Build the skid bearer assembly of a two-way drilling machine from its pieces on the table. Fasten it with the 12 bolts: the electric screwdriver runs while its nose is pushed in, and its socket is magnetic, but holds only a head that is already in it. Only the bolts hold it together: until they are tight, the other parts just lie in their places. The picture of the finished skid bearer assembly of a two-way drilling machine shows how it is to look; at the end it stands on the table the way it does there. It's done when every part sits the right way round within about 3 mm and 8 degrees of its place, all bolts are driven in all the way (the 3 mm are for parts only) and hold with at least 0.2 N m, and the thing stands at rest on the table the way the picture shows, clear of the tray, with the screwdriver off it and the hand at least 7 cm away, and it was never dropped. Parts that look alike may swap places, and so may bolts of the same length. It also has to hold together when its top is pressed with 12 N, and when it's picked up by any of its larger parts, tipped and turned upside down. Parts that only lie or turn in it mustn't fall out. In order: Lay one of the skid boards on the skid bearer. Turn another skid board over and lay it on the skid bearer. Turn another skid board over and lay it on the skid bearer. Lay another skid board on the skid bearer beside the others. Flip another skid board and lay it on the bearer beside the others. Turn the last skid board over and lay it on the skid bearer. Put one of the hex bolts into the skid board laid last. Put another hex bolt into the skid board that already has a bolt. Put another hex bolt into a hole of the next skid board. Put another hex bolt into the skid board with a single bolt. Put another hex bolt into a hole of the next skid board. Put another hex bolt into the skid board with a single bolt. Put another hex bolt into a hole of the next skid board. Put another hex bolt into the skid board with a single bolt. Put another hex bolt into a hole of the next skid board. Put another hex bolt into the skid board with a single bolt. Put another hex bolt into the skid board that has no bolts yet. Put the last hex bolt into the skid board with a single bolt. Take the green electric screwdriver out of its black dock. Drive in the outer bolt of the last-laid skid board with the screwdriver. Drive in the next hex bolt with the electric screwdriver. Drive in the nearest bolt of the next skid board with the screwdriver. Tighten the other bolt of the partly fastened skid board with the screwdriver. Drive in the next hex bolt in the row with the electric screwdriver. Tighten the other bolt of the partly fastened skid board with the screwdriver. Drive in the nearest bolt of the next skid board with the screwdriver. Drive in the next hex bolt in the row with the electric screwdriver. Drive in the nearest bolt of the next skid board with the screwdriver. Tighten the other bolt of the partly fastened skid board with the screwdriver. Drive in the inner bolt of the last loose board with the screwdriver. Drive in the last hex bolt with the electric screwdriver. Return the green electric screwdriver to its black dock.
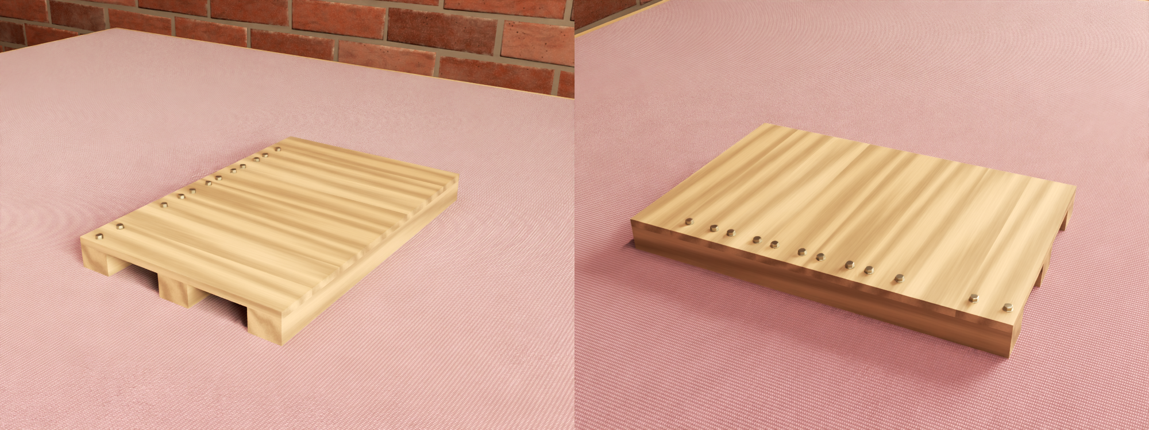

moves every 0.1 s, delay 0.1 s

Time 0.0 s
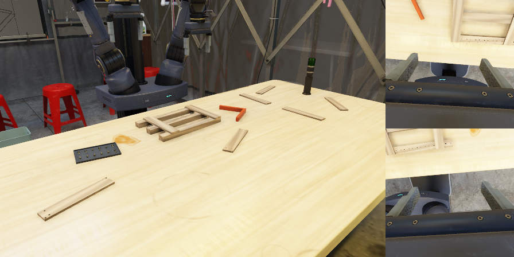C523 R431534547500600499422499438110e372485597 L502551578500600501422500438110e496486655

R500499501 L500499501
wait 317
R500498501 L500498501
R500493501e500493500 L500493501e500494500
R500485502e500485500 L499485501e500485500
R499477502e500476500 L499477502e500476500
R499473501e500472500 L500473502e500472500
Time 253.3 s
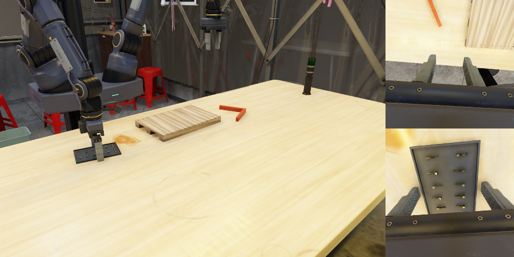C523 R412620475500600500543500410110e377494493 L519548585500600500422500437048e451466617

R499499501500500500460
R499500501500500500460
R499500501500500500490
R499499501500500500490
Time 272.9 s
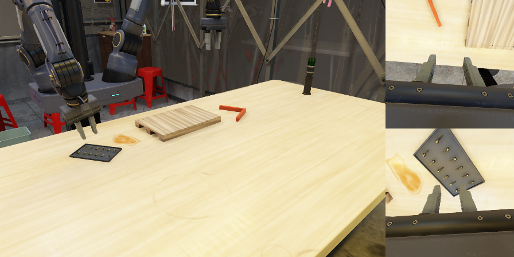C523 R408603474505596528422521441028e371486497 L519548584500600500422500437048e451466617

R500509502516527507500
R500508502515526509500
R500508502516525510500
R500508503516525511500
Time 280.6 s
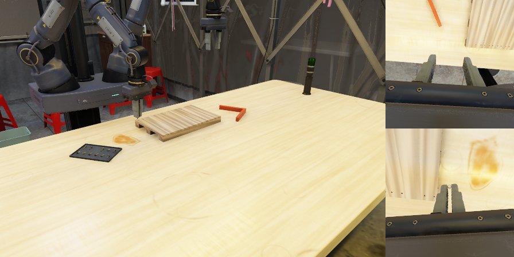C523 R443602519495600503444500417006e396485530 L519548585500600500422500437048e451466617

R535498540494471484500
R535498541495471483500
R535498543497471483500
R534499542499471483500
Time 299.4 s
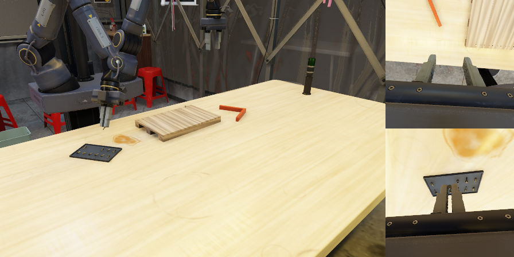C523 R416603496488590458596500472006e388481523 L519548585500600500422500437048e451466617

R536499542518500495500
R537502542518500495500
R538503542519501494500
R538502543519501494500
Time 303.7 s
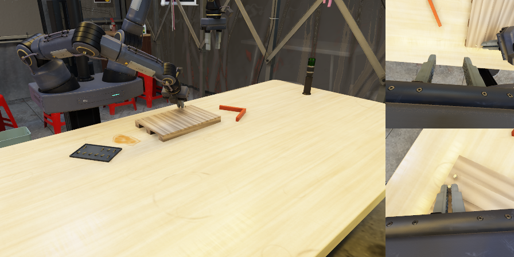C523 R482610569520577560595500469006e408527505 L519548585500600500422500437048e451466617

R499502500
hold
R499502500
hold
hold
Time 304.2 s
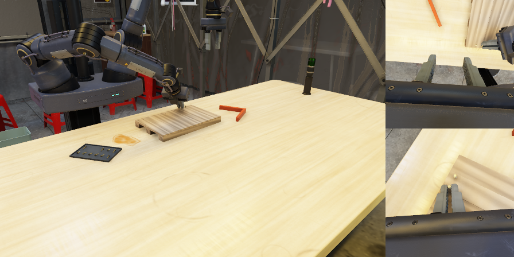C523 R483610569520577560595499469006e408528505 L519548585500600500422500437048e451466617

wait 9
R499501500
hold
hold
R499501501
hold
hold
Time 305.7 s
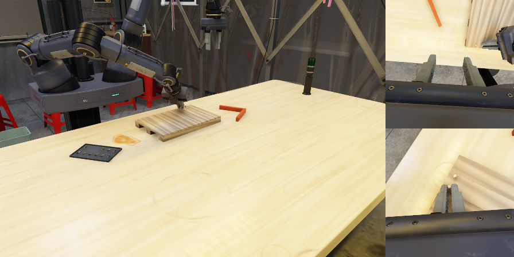C523 R483610569520577560595500469006e408528505 L519548585500600500422500437048e451466617

R498502500
hold
hold
hold
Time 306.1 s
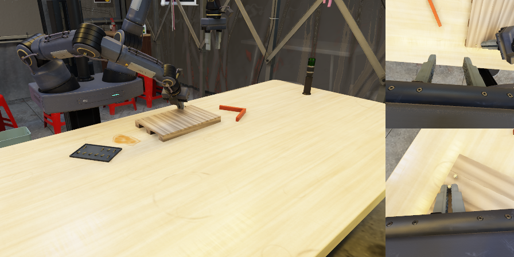C523 R483611569520577560595500469006e408528505 L519548585500600500422500437048e451466617

hold
hold
hold
hold
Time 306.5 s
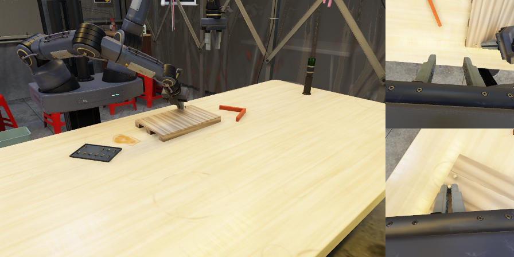C523 R482611569520577560595500469006e408528505 L519548585500600500422500437048e451466617

hold
hold
hold
hold
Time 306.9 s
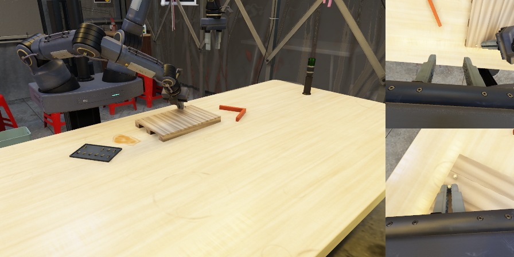C523 R482611569520577560595500469006e408528505 L519548585500600500422500437048e451466617

hold
R499500500
R499500500500500500514
R499500500500500500505
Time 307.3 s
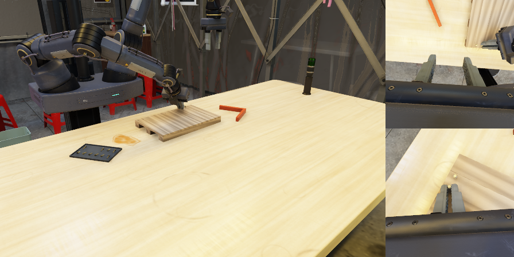C523 R483611569520577560595500469006e408528505 L519548585500600500422500437048e451466617

R499500500
hold
hold
hold
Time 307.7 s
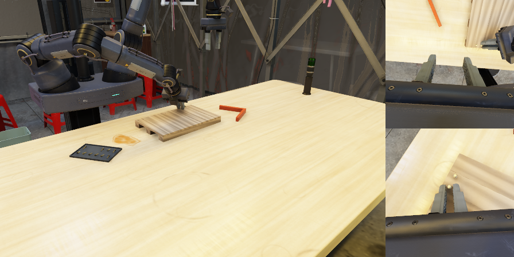C523 R483611569520577560595500469011e408529505 L519548585500600500422500437048e451466617

hold
R499498500
R499496500
R497492498499500500500
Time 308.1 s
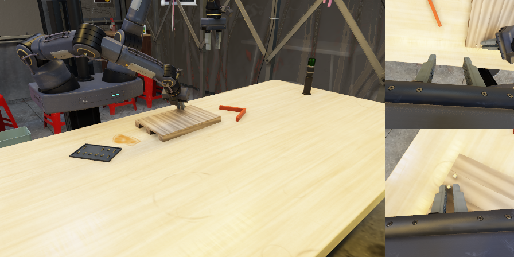C523 R483611569520577560595500469011e408529505 L519548585500600500422500437048e451466617

R495488495497500501500
R490486488494500502500
R483488480490499503500
R474492469486499504500
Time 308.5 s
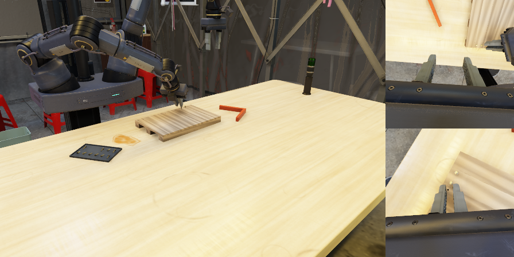C523 R480607566518581555595500469011e407523505 L519548585500600500422500437048e451466617

R467495460482499506500
R465498456480499506500
R464499454479499506500
R465501455480499506500
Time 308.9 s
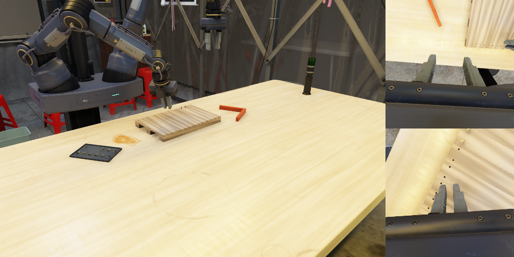C523 R467605549511594533596499471011e401507506 L519548585500600500422500437048e451466617

R464502454479499507500
R463503454479499507500
R462501454479499506500
R462500452479499506500
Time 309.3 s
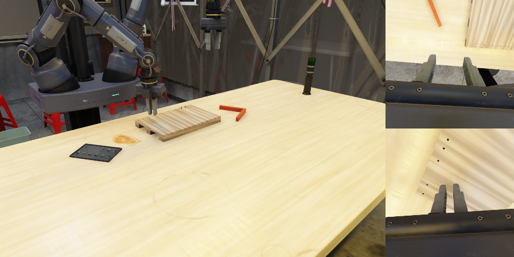C523 R452606530502600504596500472011e396495511 L519548585500600500422500437048e451466617

R464498453479499506500
R464498453479499506500
R464497453479499506500
R464498452479499506500
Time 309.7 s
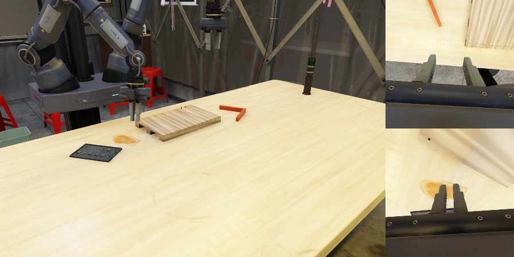C523 R437606511493597475596500473011e393487518 L519548585500600500422500437048e451466617

R465498453479499506500
R467503456480499505500
R470509461481499505500
R476513470483499504500
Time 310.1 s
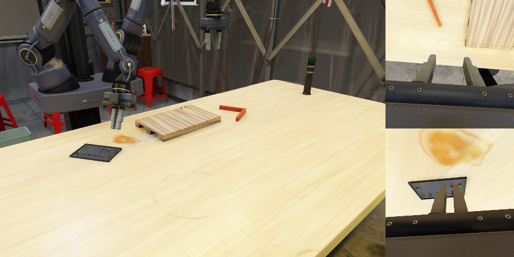C523 R423606492487585449597500474011e395486526 L519548585500600500422500437048e451466617

R482515479487499503500
R489512488492499502500
R494508494496500501500
R498504498
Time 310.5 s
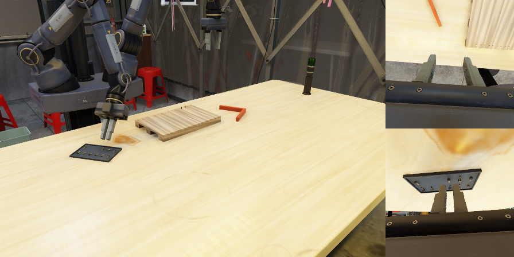C523 R417612484484575436597500476011e404493534 L519548585500600500422500437048e451466617

hold
hold
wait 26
R498502497
R496505494
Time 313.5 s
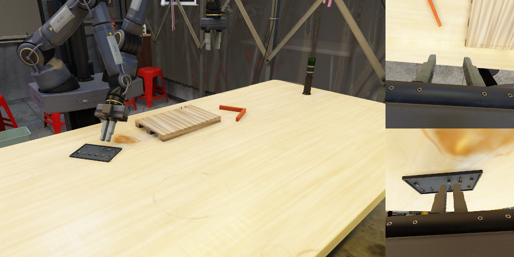C523 R417613484484575435597500475011e405494534 L519548585500600500422500437048e451466617

R495509491
R495511489
R496510490
R498506493
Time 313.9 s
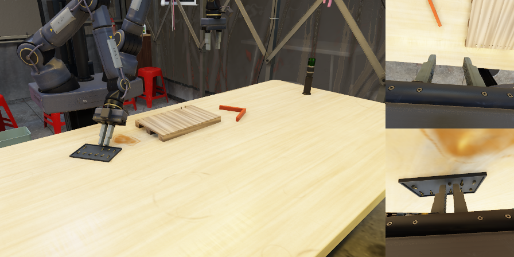C523 R415616480483575435597500475011e407497533 L519548585500600500422500437048e451466617

R499502497
hold
hold
hold
hold
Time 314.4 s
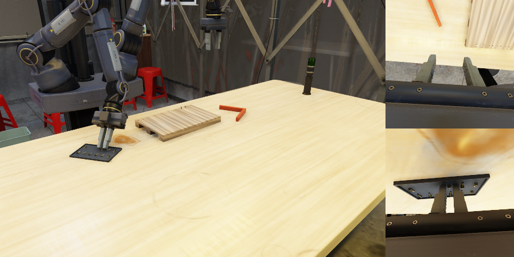C523 R415618478484575435597500475011e408499532 L519548585500600500422500437048e451466617

hold
hold
hold
hold
hold
hold
hold
R499499500
hold
R499500500
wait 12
R499500501
R499499501
hold
R499500501
hold
hold
hold
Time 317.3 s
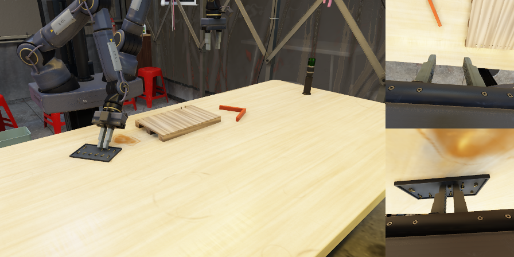C523 R415618479483574435597500475011e408499532 L519548585500600500422500437048e451466617

hold
hold
hold
hold
R499500500500500500500
hold
hold
hold
R498500500500500500489
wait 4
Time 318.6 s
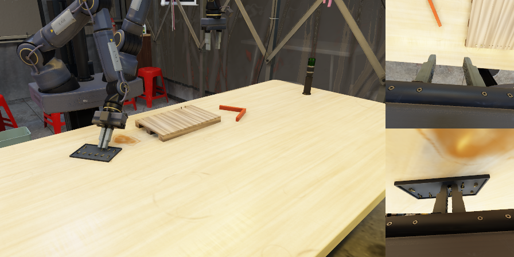C523 R415618479483574435597500475006e408499532 L519548585500600500422500437048e451466617

R499500500
hold
R499499500
R499496500
R500491502501500500500
R502485504503500499500
R506479508506500498500
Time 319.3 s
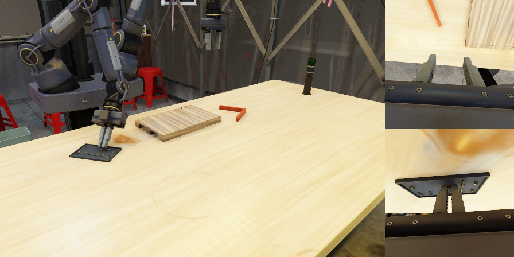C523 R415616479483575436597500475006e407497532 L519548585500600500422500437048e451466617

R510475514510500497500
R517474524514501496500
R523477533517501496500
R528485540519501495500
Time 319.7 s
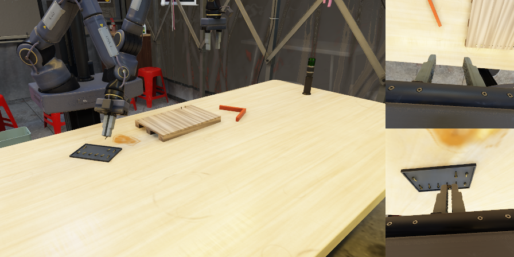C523 R420607485486583446597500475006e396487526 L519548585500600500422500437048e451466617

R529493543520501495500
R531497546520501495500
R532500546520501495500
R533500548520501494500
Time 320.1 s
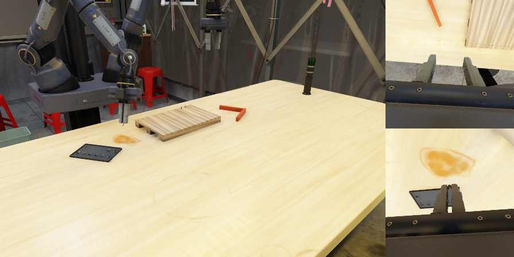C523 R432602502492595471596500474006e389484518 L519548585500600500422500437048e451466617

R533500549520501494500
R533499550520501494500
R533499550521501494500
R533498548520501493500
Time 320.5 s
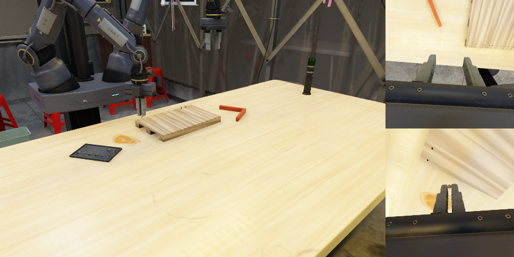C523 R447602522499600499596500472006e391489512 L519548585500600500422500437048e451466617

R533498547520501493500
R533499548520501494500
R533500548520501494500
R533501547520501494500
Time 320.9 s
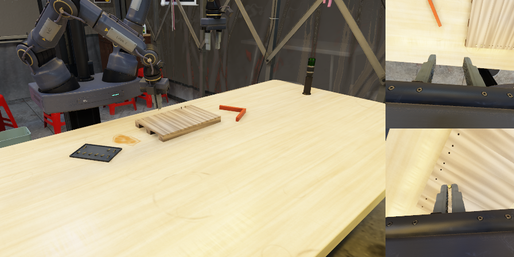C523 R461601542508596527596500471006e396499507 L519548585500600500422500437048e451466617

R532503545519501494500
R527507539517501494500
R522511532515501495500
R514514521511501496500
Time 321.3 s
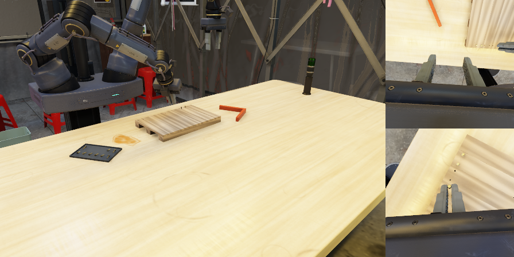C523 R475602560516585551596500470006e403513504 L519548585500600500422500437048e451466617

R507515513507501497500
R503511506
R500507502
R499503500500500500500
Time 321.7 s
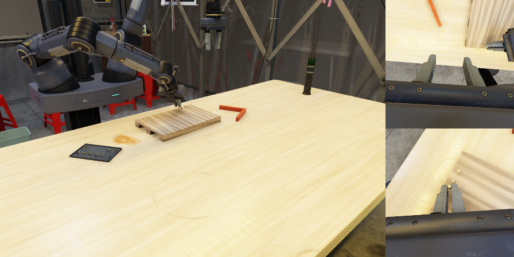C523 R479608567520577560595499469006e406524502 L519548585500600500422500437048e451466617

hold
hold
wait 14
R499500501
R499501501
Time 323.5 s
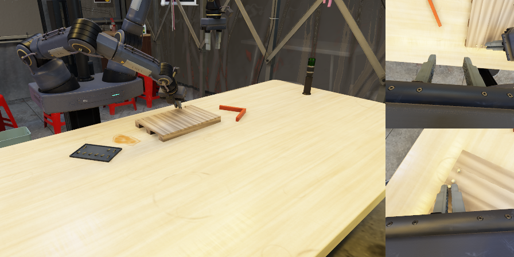C523 R479609567520577560595499469006e406525502 L519548585500600500422500437048e451466617

R499502501
R499502501
R498502501
R498502501
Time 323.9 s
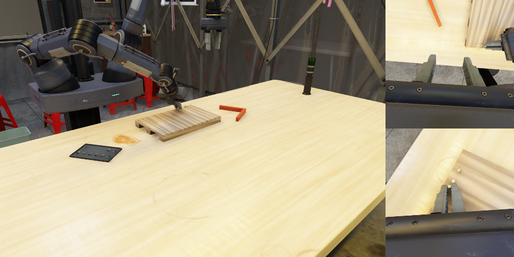C523 R480610567520577560595499469006e406526503 L519548585500600500422500437048e451466617

R498502500
hold
hold
hold
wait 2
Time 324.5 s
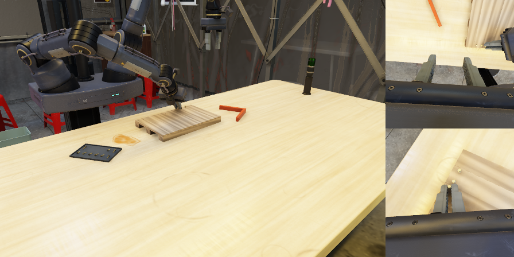C523 R479610567520577561595499469006e406526502 L519548585500600500422500437048e451466617

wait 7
R498501499
R498500499
hold
R499500500
hold
R499501500
hold
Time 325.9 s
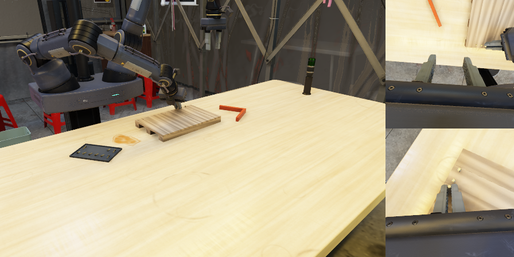C523 R479610567520577560595499469006e406526502 L519548585500600500422500437048e451466617

R499500500
hold
hold
hold
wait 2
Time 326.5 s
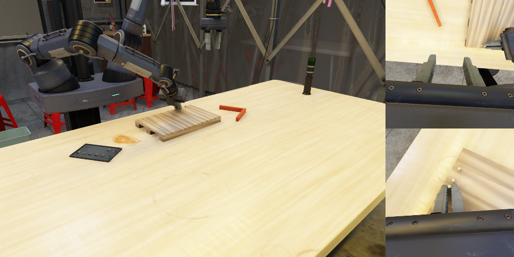C523 R479611567520577560595499469006e406526503 L519548585500600500422500437048e451466617

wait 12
R498500500
R498500500500500500514
R498500500500500500505
hold
hold
hold
hold
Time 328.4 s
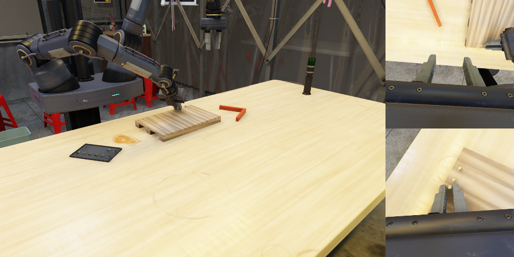C523 R479611567520577560595499469011e406526502 L519548585500600500422500437048e451466617

hold
R499497500
R499495499
R498491497499503500500
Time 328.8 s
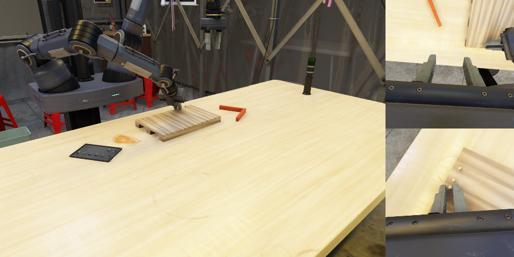C523 R479611567520577560595499469011e406526502 L519548585500600500422500437048e451466617

R496488494498506501500
R491486486495513502500
R487488478492520504500
R482492469490526506500
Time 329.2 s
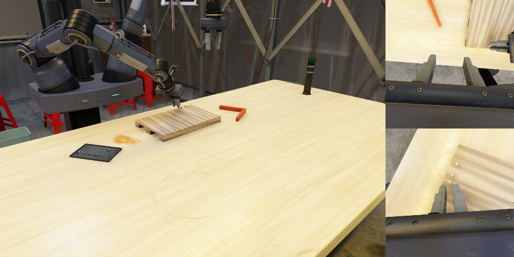C523 R477606563526581553590500456011e404518502 L519548585500600500422500437048e451466617

R479496463489530508500
R476499458489532510500
R474500458490533511500
R473500458491533512500
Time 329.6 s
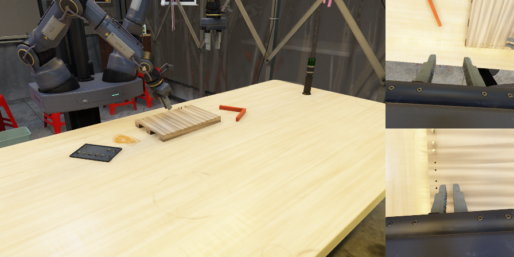C523 R468605547533590527564500423011e398497512 L519548585500600500422500437048e451466617

R472500457492533514500
R472500458494533514500
R471501458496533515500
R470501460498533515500
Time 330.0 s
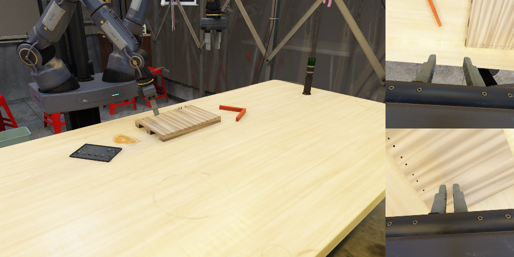C523 R457605529522597505520500402011e396486526 L519548585500600500422500437048e451466617

R470501460500533515500e504501509
R469500461502533515500
R469500462503532515500
R470500462505533514500
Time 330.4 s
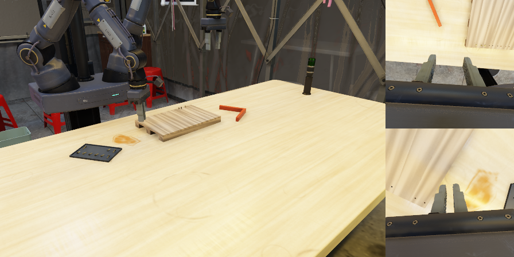C523 R444605513501600500472501404011e397486530 L519548585500600500422500437048e451466617

R470500463507533514500
R471499465508532512500
R470499465510533511500
R472499466511532510500
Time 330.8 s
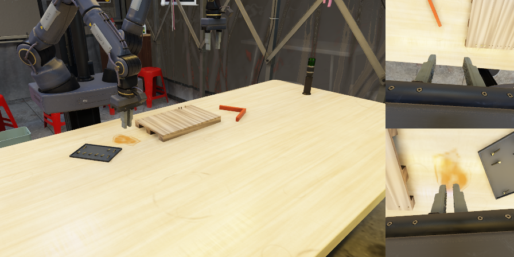C523 R432605498486598514431500428011e397490521 L519548584500600500422500437048e451466617

R473499465512533509500
R475499466513533507500
R475500467514533505500
R476500467514533503500
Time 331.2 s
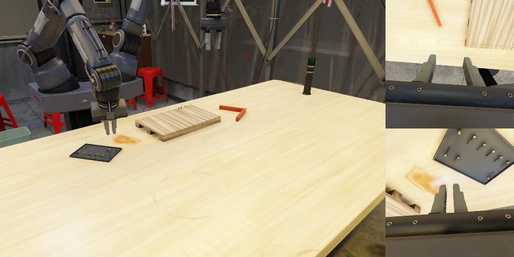C523 R421605483487591539405500469011e392496505 L519548585500600500422500437048e451466617

R477500467514532501500
R480504468514532500500
R483510472513529499500
R488514478511524498500
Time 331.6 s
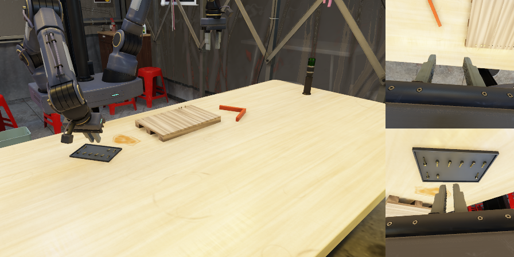C523 R413607470509581558401500515011e382504489 L519548585500600500422500437048e451466617

R493514486508518497500
R497511493504511498500
R498507497
R500503499500501500500
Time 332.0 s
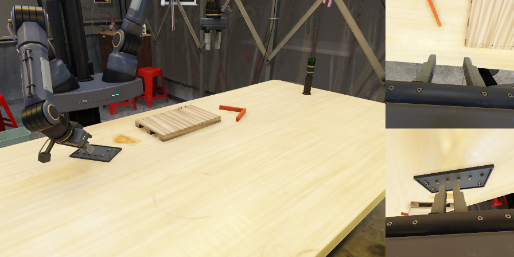C523 R410612464525574562407500537011e375513480 L519548584500600500422500437048e451466617

R499501500
hold
R499499501
hold
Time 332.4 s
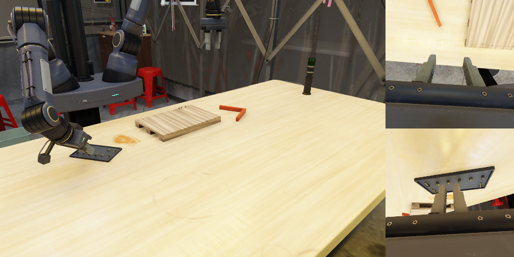C523 R410613464525574562407500537011e375514480 L519548584500600500422500437048e451466617

hold
hold
hold
hold
